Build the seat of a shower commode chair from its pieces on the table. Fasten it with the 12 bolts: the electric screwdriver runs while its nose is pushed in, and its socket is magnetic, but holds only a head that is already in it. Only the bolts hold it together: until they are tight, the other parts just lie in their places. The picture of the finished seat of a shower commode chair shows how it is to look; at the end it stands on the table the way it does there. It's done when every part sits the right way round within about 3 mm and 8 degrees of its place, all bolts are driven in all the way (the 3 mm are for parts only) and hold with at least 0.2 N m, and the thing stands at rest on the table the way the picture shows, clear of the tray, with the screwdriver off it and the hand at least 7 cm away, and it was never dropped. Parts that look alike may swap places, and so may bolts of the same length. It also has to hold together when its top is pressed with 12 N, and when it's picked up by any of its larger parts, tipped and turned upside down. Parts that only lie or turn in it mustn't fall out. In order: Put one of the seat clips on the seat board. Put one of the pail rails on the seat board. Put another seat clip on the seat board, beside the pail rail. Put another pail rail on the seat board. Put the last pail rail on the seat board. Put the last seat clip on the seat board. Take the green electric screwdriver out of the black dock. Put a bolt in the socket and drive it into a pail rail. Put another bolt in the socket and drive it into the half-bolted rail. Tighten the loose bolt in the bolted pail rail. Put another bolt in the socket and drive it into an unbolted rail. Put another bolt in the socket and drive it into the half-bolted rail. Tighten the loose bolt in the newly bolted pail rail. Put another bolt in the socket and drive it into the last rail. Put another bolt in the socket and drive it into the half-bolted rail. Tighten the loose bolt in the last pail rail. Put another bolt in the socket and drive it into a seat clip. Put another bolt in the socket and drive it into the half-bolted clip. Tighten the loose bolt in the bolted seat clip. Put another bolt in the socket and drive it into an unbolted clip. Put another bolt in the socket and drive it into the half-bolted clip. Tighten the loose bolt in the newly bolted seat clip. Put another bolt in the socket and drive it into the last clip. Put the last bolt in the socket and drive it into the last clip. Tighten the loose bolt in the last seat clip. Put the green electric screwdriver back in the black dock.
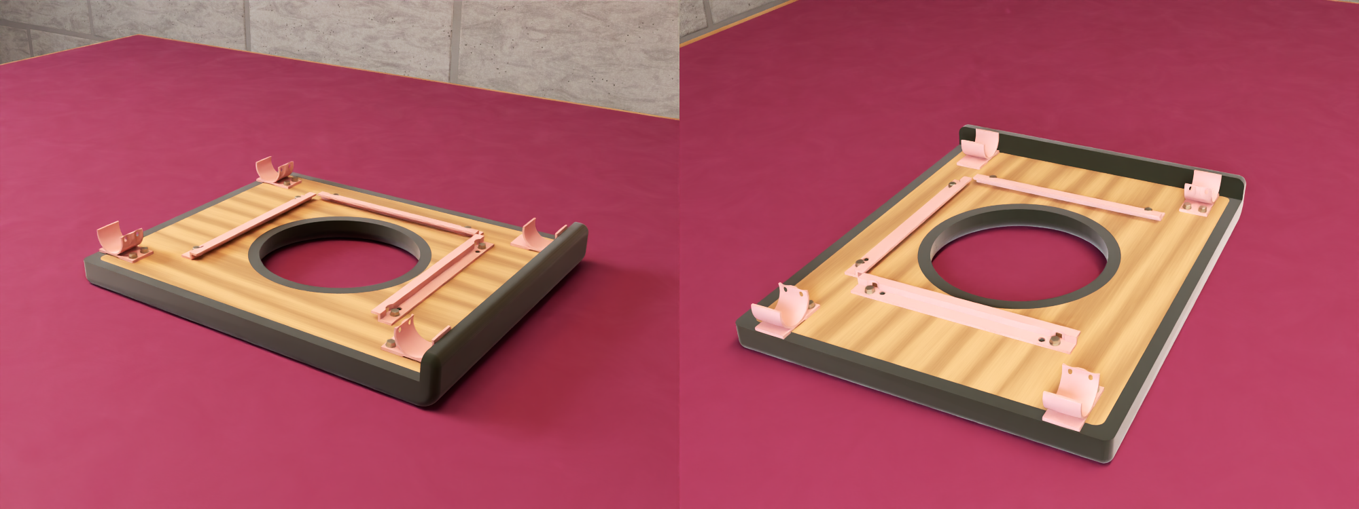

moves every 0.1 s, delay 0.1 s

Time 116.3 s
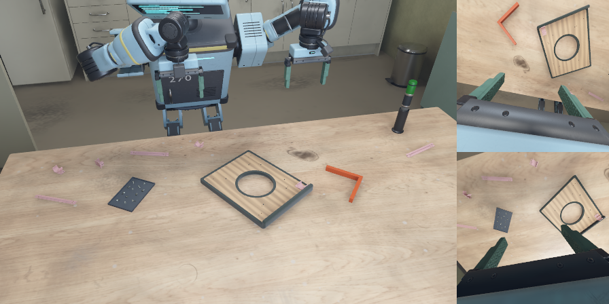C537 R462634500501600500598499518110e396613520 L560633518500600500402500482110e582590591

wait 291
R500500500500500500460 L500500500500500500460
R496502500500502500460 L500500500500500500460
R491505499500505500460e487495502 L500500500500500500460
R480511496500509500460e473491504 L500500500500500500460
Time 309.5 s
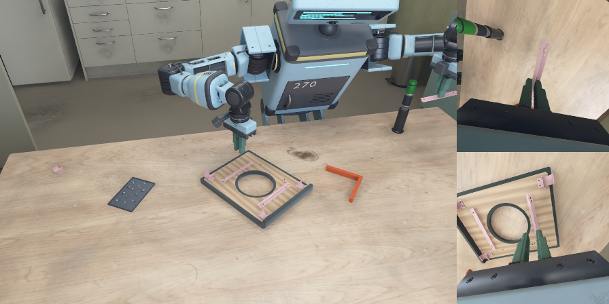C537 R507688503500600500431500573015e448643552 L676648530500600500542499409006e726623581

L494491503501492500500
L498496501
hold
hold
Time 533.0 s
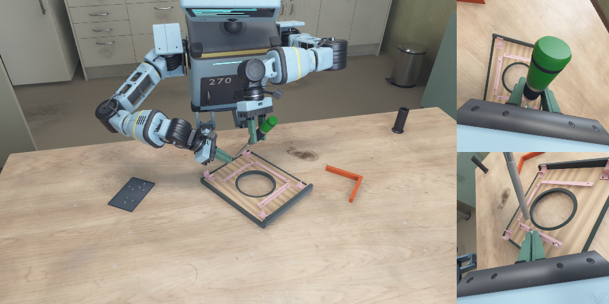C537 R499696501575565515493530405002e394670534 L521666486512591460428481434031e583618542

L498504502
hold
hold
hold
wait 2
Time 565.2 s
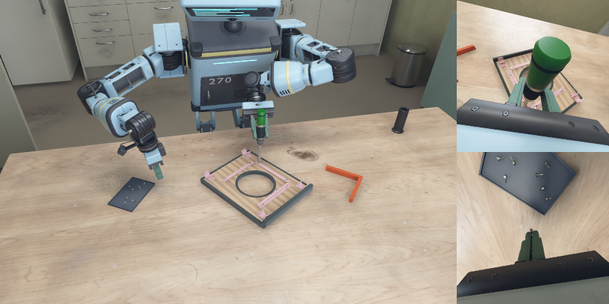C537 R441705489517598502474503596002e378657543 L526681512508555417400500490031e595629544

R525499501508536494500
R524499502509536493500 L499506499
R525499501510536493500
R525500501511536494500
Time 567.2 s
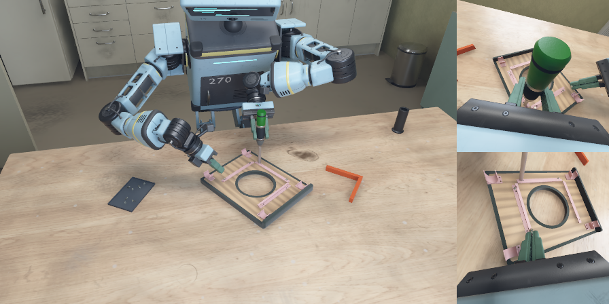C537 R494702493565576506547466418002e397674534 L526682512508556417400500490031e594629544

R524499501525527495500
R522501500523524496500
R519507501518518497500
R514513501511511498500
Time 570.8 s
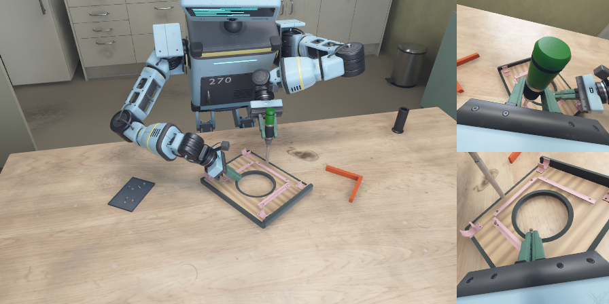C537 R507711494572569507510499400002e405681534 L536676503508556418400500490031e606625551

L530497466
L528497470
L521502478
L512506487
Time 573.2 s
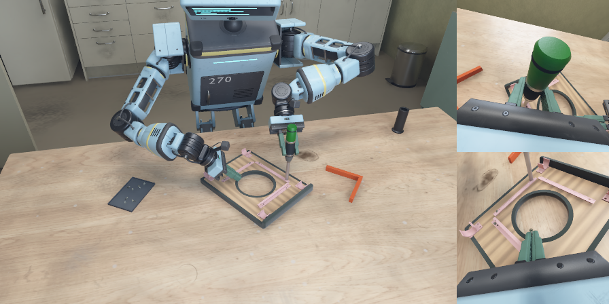C537 R507711494572569506510499400002e405681535 L549681488508555417400501491031e614628556

hold
L500506499
hold
L501506499
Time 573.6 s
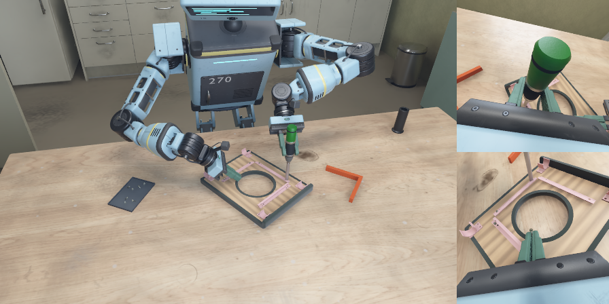C537 R507711494572569506510499400002e405681535 L549681488508556417400501491031e614629556

hold
hold
L500506499
hold
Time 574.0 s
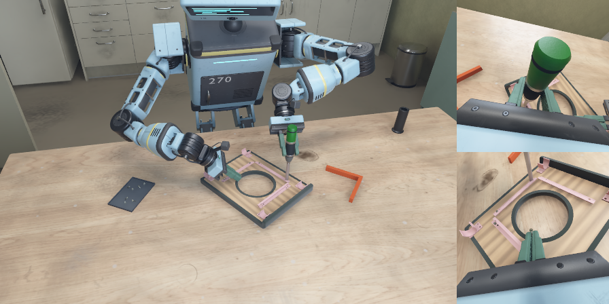C537 R507711494572569506510499400002e405681535 L549682488508556417400500491031e615629556

hold
hold
hold
hold
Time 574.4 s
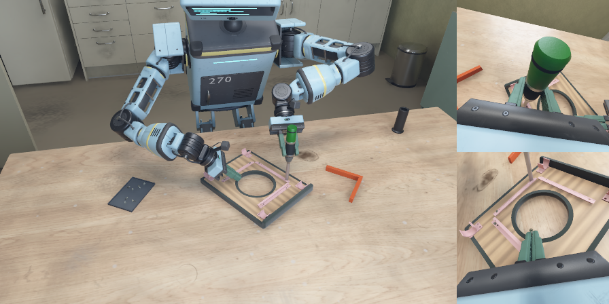C537 R507711494572569506510499400002e405681535 L549682488508556417400501491031e615629556

hold
hold
hold
hold
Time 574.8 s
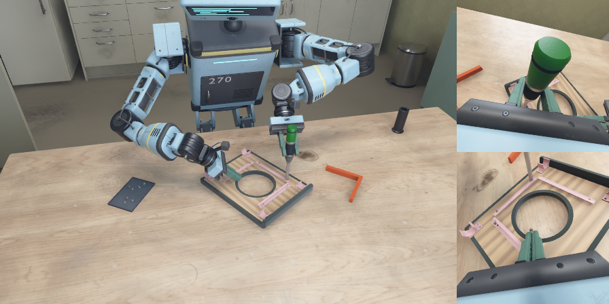C537 R507711494572569506510499400002e405681535 L549682488508556417400501491031e615629556

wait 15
L500501499
L500497499
L500495499
L500493499
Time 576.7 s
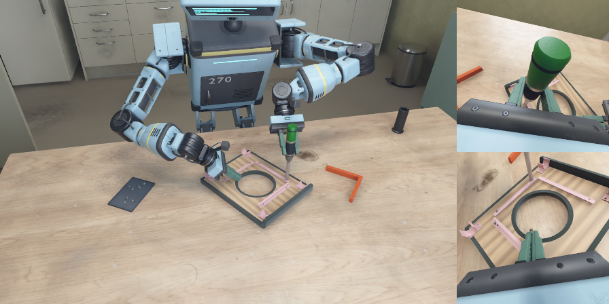C537 R507711494572569507510499400002e405681535 L549681488508556418400500491031e615628556

L500487499
L500483500
R499498500 L500485501
R498492501501501501500 L499487501
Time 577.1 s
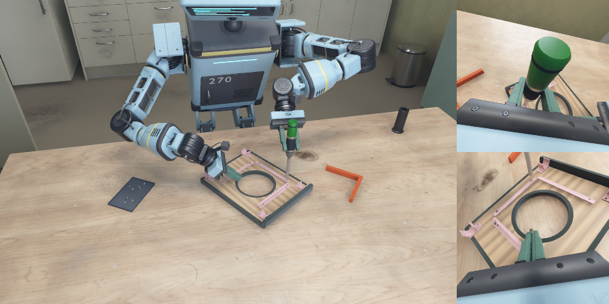C537 R507711494572569507510499400002e405681534 L549675488508556418400500491031e615625557

R496481502503502500500 L494486499503497503500
R491472505507504499500 L487485498507493507500
R480468511515509499500 L477487498512488512500
R473471516521512499500 L469491498515484515500
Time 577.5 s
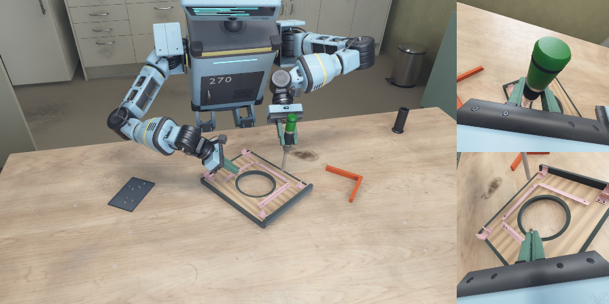C537 R503700496573568509502511401002e400677535 L544669487510565425402491480031e610621554

R482483514518509499500 L466492498517482516500e464492480
R495495509511505500500e493498502 L468492498517480515500
R504502505505502500500 L469490498516479513500
R505502502 L469490499515480511500
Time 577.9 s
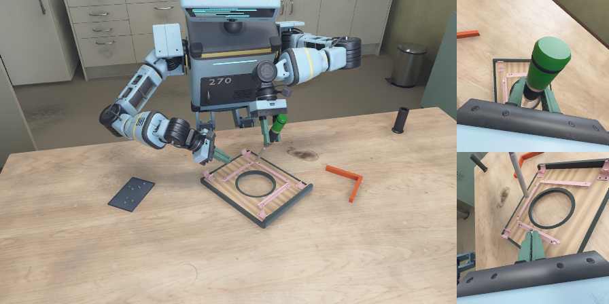C537 R498696500575565514493529405002e396675536 L530666486512584447416480449031e594618546

R503505502 L473498501512485508500
L481502501507490505500
L490505502503495502500
L495504502
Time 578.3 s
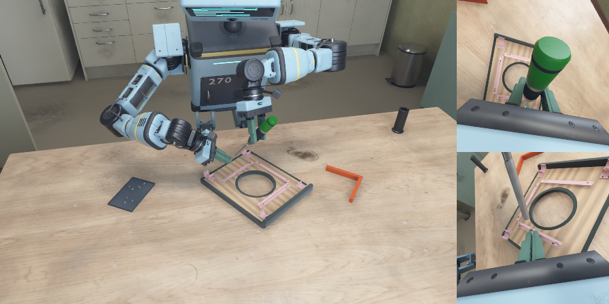C537 R499697501575565514493529405002e396676536 L521666487513591460428481433031e583619542

hold
L500501501
L500500501
hold
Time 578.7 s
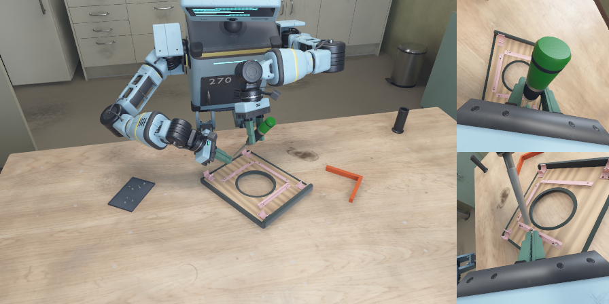C537 R499697501575565514493529405002e396676536 L520667487513591460428481433031e583620542

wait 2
Re497494498
Re494485495
Re492479494
Re492477494
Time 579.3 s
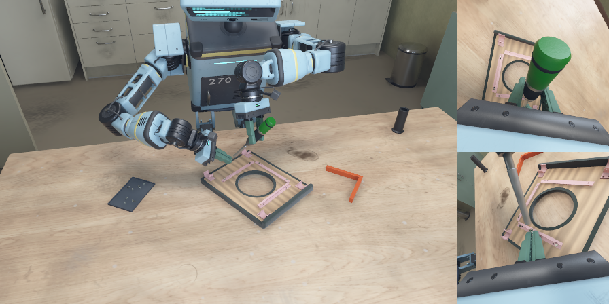C537 R499697501574565514493529405002e394671534 L520667487513591460428481433031e583620542

Re493477494
Re495477494
Re496478494
Re497478495
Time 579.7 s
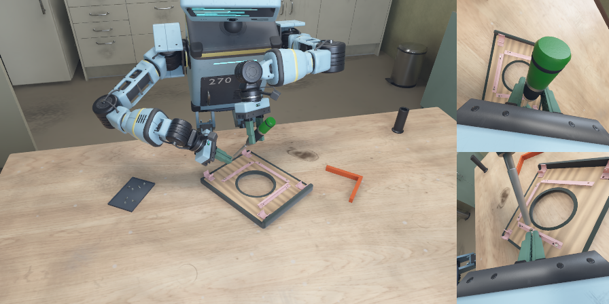C537 R499697501575565514493529405002e392661532 L520667487513591460428481433031e583620542

Re498479495
Re499478495
Re499479495
hold
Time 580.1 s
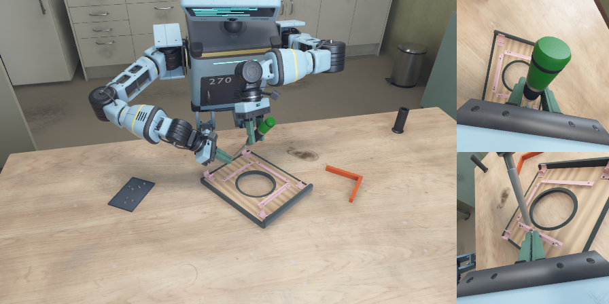C537 R499697501575565514493529405002e391652530 L520667487513591460428481433031e583620542

Re500493499
hold
hold
hold
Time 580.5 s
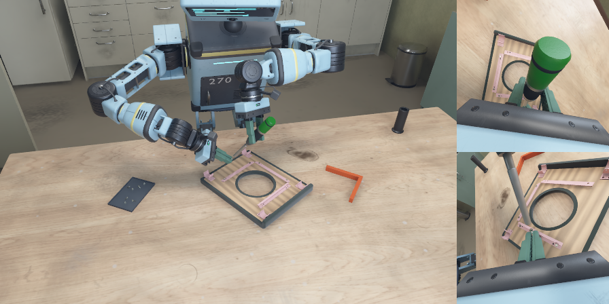C537 R499697501575565514493529405002e391650529 L520667487513591460428481433031e583620542

hold
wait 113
L499501500
L497504501
L496505502
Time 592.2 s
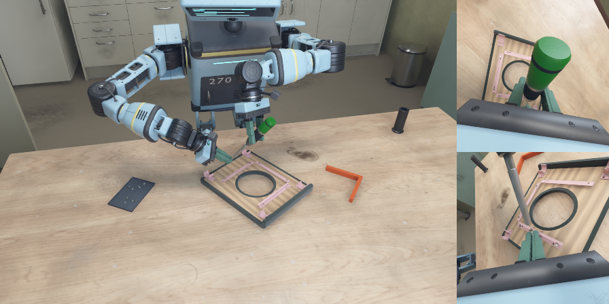C537 R499697501575565514493529405002e391650529 L520668487513591460428481433031e583620542

R500499500 L497504502
L498502501
L498502501
L498501501
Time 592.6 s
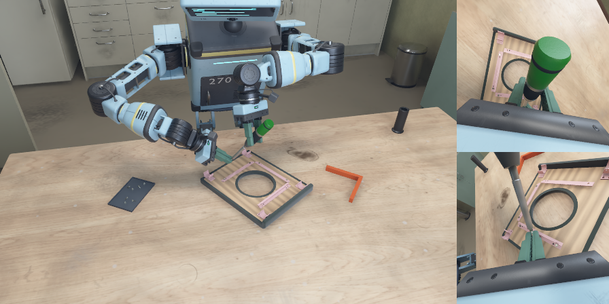C537 R499697501575565514493529405002e391650529 L519670488513591460428481433031e582621541

L498501501
hold
hold
hold
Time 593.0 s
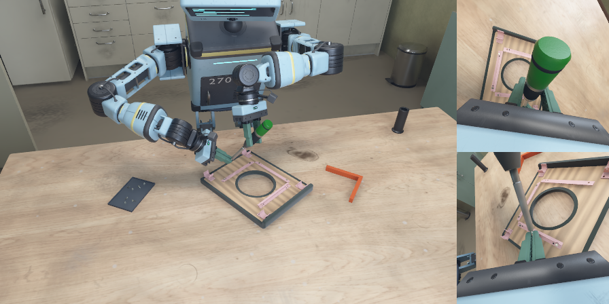C537 R499697501574565515493529405002e391650529 L519670488513591460428481433031e582621541

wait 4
L500499499
hold
L501500501
L500500502
L499500502
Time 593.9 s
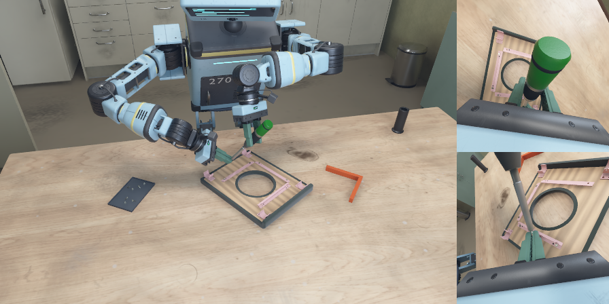C537 R499697501574565515493529405002e391650529 L519670488513591460428481433031e582621541

L497499501
L496500500
L497500499498504502500
L498500499494510505500
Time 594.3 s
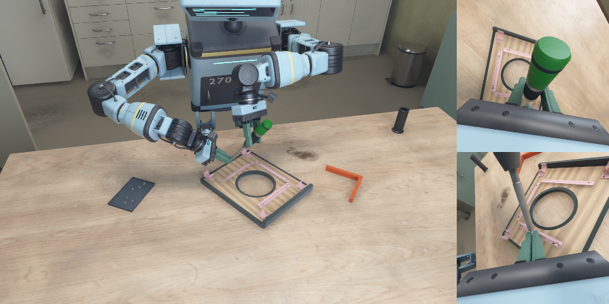C537 R499697501574565515493529405002e391650529 L518670488512590458426480435031e582621541

L499500499491514507500
L498500499490516507500
L497499499491516506500
L497499499491516506500
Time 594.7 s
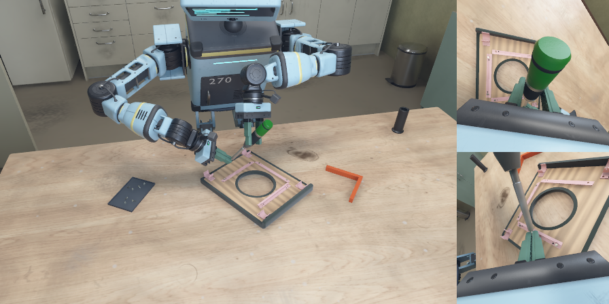C537 R499697501574565515493529405001e391650529 L518670487496585447418467454031e593624544

L497499499491516506500
L498499499491515506500
L498499500490515506500
L498499500490515506500
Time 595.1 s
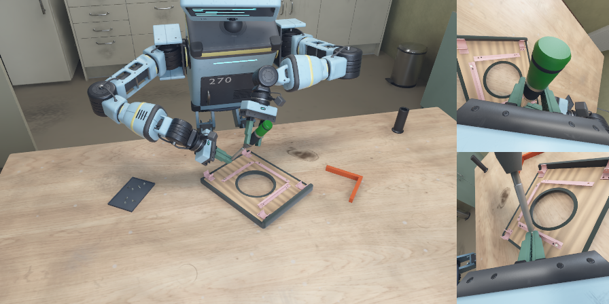C537 R499697501574565514493529405001e391650529 L517670487475576440413455479031e603629548

L497499500490515506500
L497498500491516506500
L497498500490516506500
L497498500490515506500
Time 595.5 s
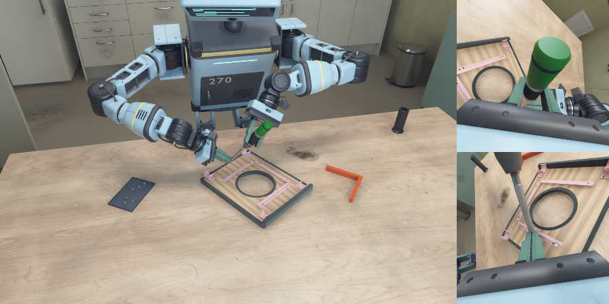C537 R499697501574565514493529405001e391650529 L515669487455564438416447507031e612635553

L498498500491515506500
L498498500491515506500
L498498501490516506500
R500500500 L498498501490516506500e508498507
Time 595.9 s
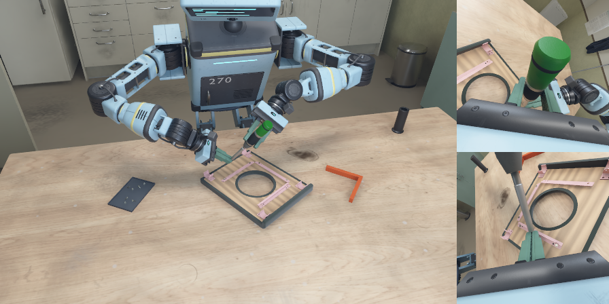C537 R499697501574565514493529405001e391650529 L515669487436551443425442533031e617639558

L499497500493511504500
L499497500
hold
L500499500499500501500
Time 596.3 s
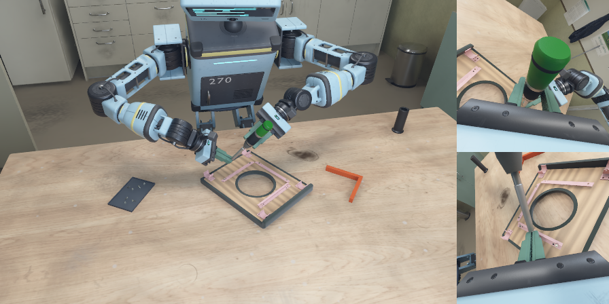C537 R499697501575565514493529405002e391650529 L514668487426543448433443547031e618637558

L500499500
hold
hold
hold
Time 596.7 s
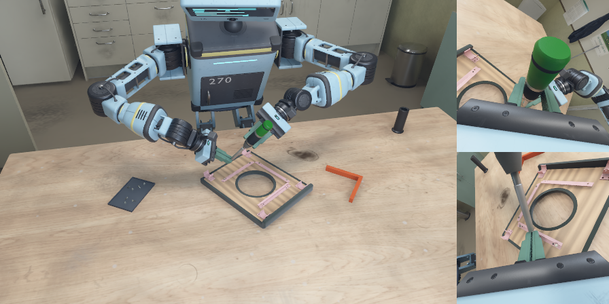C537 R499697501575565514493529405002e391650529 L514668487426543448434442548031e618638559

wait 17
L501499500
hold
L502499500
hold
R500501500500500500514
R500501500500500500508
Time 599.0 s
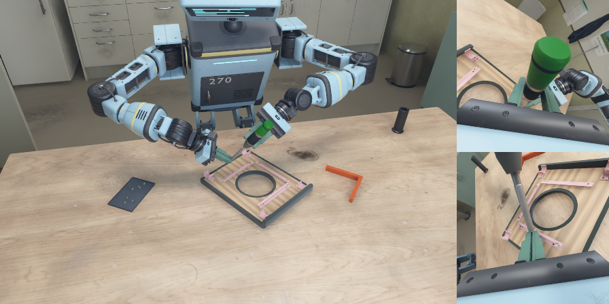C537 R499697501575565514493529405002e391650529 L514668487426542448434442548031e619638559

hold
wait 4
L500500500
R499499500
R496496500
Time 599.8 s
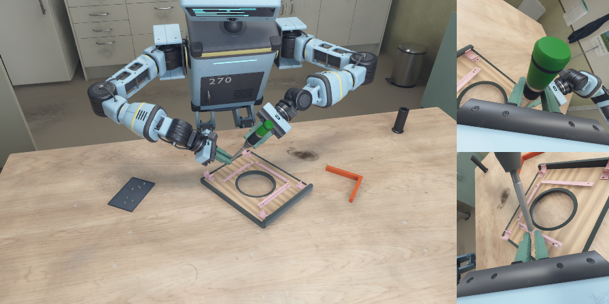C537 R499697501575565514493529405009e391650529 L515668487426542448434442548031e619638559

R492494499499500500500 L500500500500500499500
R485494498494495501500 L501500496499498497500
R477496497489490503500 L502500490497496495500
R471501495482483505500 L504502481495493490500
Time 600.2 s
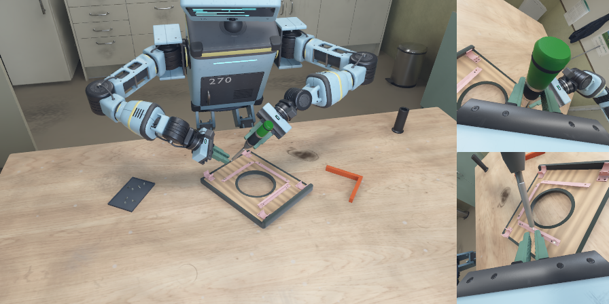C537 R493694500572568514499521402009e387648532 L515668485429544445430446547031e618638558

R469506495477478506500 L507503472493491485500
R468509495476475506500 L510502465492489482500
R468509494477474507500 L511501462491487480500
R468507493478473507500e492493506 L512501461492487479500e472486482
